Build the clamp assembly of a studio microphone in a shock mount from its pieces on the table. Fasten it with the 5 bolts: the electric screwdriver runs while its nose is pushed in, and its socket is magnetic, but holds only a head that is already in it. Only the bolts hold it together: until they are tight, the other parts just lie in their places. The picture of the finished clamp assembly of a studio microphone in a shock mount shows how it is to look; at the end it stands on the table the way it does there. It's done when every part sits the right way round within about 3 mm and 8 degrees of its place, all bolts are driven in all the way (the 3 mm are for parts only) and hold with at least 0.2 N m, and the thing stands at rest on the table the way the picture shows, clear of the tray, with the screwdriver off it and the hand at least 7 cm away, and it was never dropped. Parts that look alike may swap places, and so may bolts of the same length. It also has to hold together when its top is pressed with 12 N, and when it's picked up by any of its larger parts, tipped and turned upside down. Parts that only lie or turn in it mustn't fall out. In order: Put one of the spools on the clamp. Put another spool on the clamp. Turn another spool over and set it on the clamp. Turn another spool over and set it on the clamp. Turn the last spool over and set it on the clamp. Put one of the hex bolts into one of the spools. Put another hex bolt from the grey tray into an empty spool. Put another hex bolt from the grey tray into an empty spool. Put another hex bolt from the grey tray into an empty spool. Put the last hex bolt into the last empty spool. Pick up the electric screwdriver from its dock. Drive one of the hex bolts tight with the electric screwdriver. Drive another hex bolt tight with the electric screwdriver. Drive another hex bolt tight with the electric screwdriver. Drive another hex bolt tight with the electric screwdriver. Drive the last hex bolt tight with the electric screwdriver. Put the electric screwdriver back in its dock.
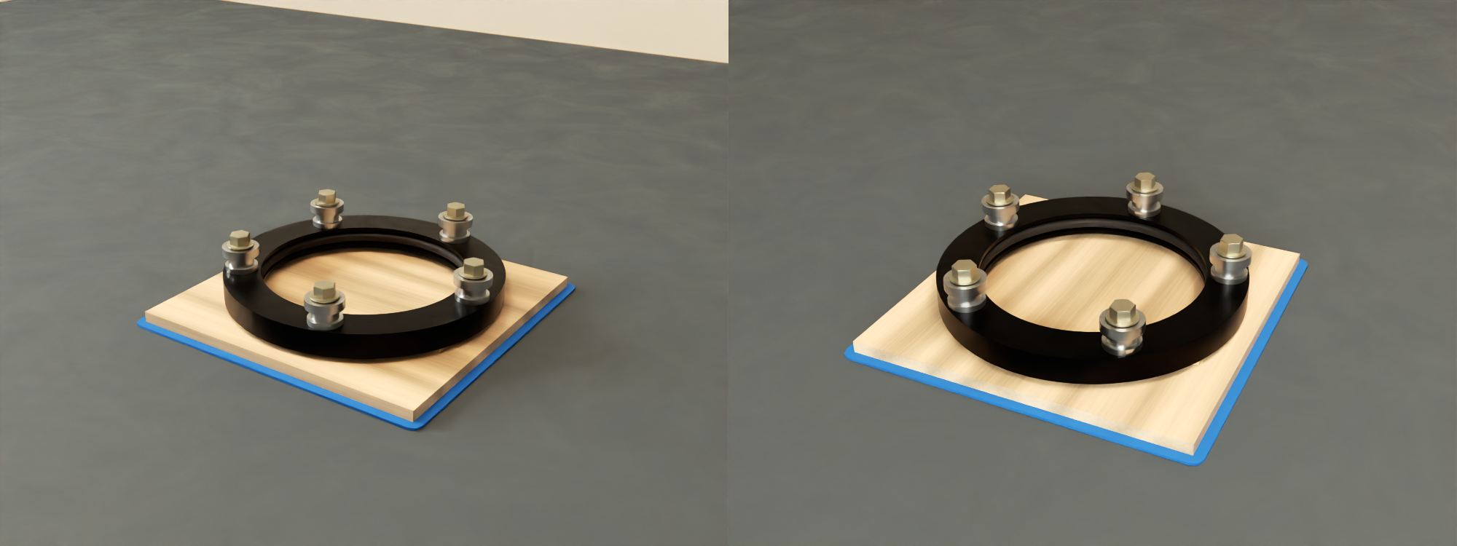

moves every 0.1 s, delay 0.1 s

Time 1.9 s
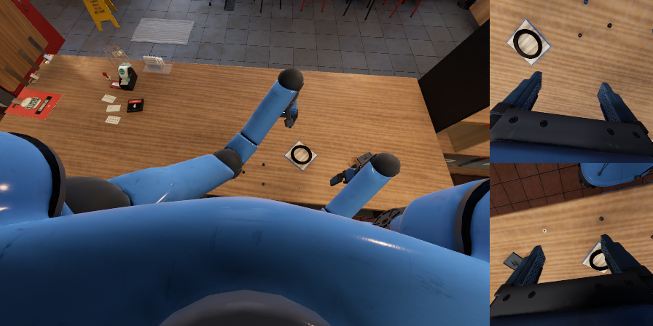C569 R608683295500600501400500509094e556650240 L538661355500600501400500509094e489628297 E505569

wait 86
E493491
E483478
E477470
E482476
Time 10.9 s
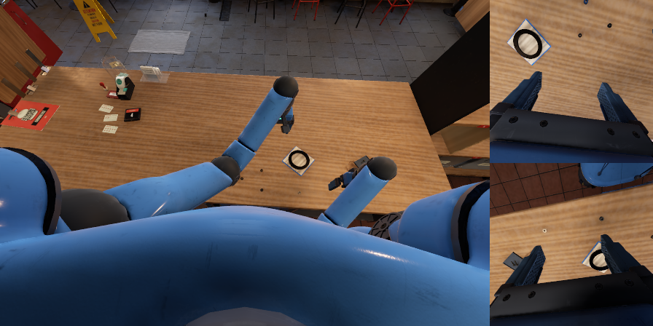C565 R605685299500600501400500504094e556651242 L532662356500600501400500504094e486629295 E502565

hold
hold
hold
hold
hold
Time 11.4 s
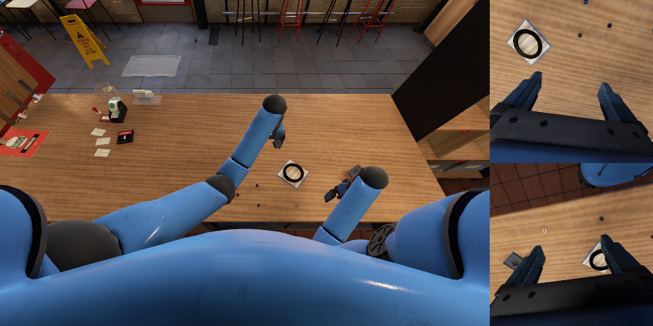C562 R602685302500600501400500500094e555652243 L527663356500600501400500500094e483630294 E500562

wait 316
B500498500
B500492500
B500484500
B499476500
B499469500
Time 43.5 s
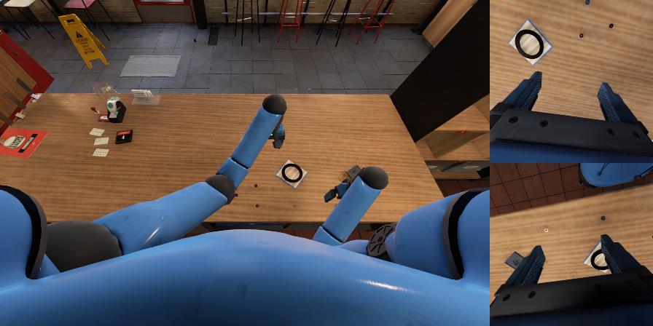C562 R603685302501600501400501500094e559652243 L528663356501600501400501500094e487630294 E500562

B499462500
B499457500
B499454500
B499451500
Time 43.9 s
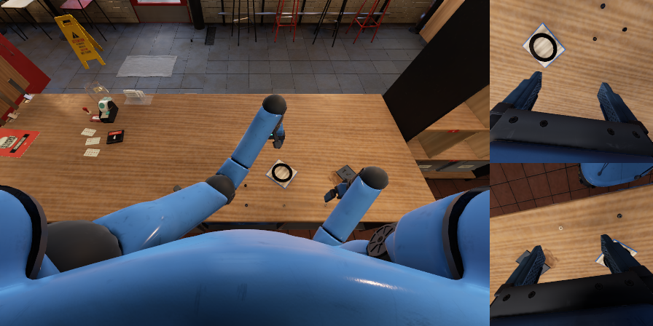C562 R602685302500600501400500500094e558652243 L527663356500600501400500500094e486630294 E500562

B499449500
B499448501
B499449501
B499451500
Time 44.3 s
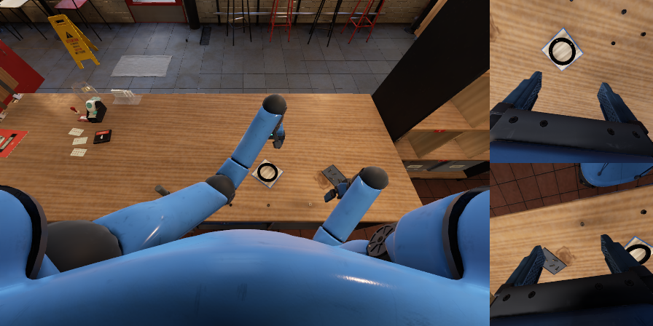C562 R602685302500600501400500500094e558652243 L527663356500600501400500500094e486630294 E500562

B499454500
B499458500
R498499500 B499464500
B500471500
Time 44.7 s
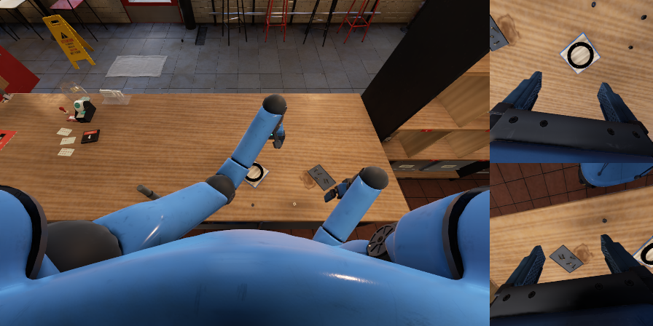C562 R602686302500600501400500500094e556652243 L527663356500600501400500500094e484630294 E500562

B500478500
B500486500
B500494500
hold
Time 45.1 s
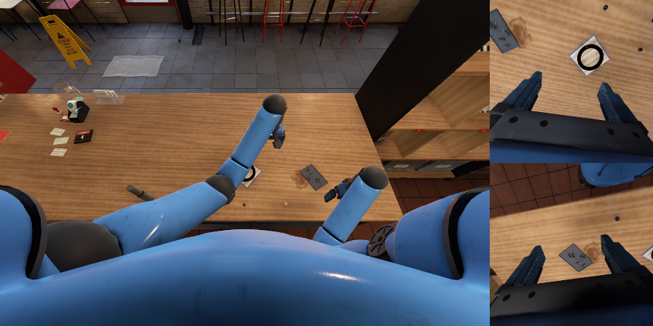C562 R602686302500600501400500500094e554652243 L527663356500600501400500500094e482630294 E500562

hold
hold
hold
hold
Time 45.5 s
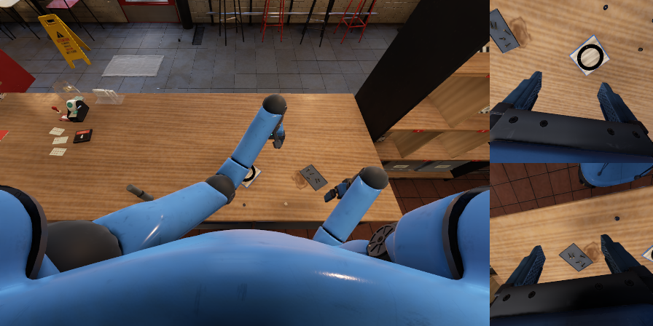C562 R603685302501600501400501500094e556652243 L528663356500600501400500500094e484630294 E500562

hold
hold
hold
hold
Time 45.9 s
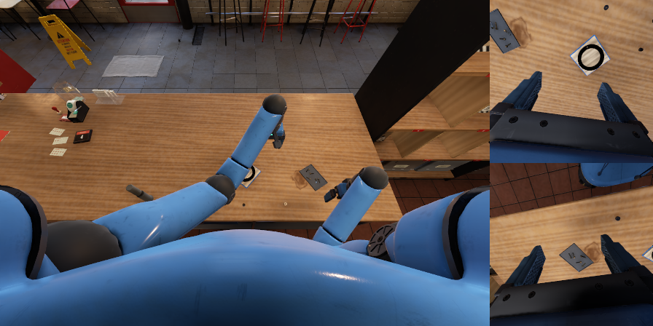C562 R602685302500600501400500500094e555652243 L527663356500600501400500500094e483630294 E500562

hold
hold
hold
hold
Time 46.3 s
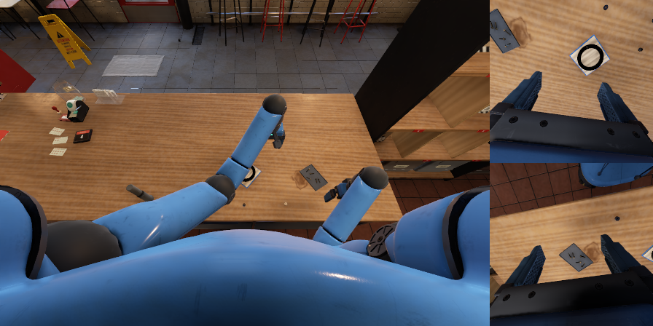C562 R602685302500600501400500500094e556652243 L527663356500600501400500500094e484630294 E500562

hold
hold
hold
hold
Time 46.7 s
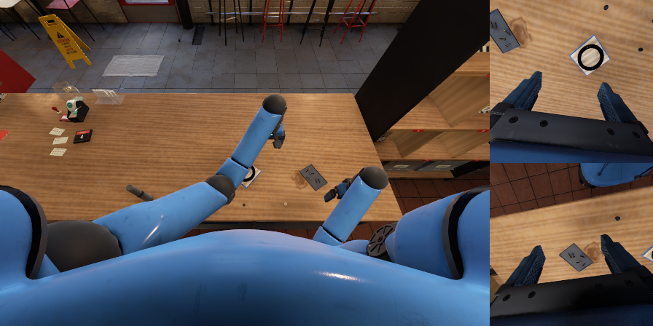C562 R602685302500600501400500500094e555652243 L527663356500600501400500500094e483630294 E500562

hold
hold
hold
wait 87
R500503500 L500503500
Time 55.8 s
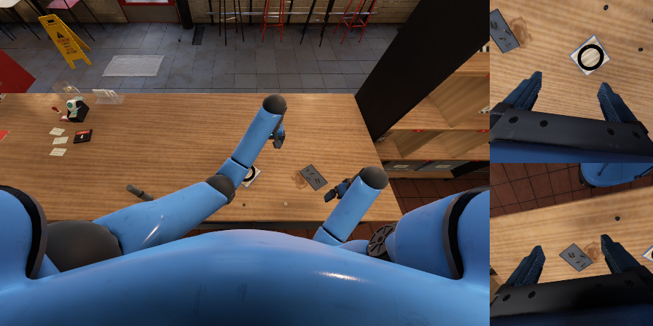C562 R602685302500600501400500500094e555652243 L527663356500600501400500500094e483630294 E500562

R500510500e500510500 L500510500e500510500
R500517500e500519500 L500517499e500519500
R500522500e500525501 L500522500e500525500
R500525500e500528500 L500525501e500527501
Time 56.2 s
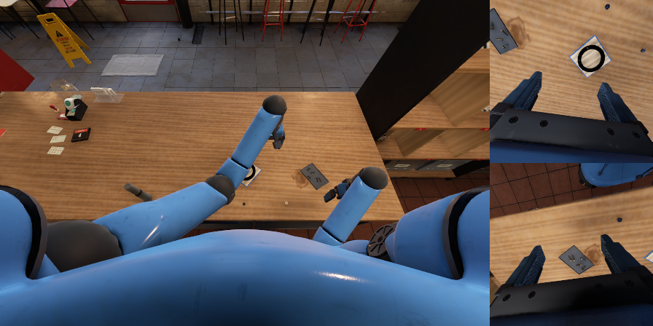C562 R602686302500600501400500500094e555652243 L527664356500600501400500500094e483630294 E500562

R500530500e500532500 L500530500e500532501
R500532500e501537501 L500532499e501536501
R499532499e501541501 L500532499e501539502
R499531499e502545502 L500531500e502541503
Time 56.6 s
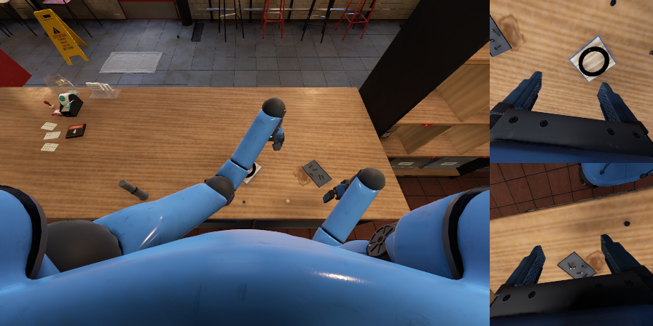C562 R602690302500600500400500500094e555652242 L527668356500600501400500500094e483631293 E500562

R500528500e502547503 L500528500e503542504
R500524500e503546504 L500524501e504540505
R500518499e503543504 L500518501e504536506
R500512499e503536504 L500511500e504530506
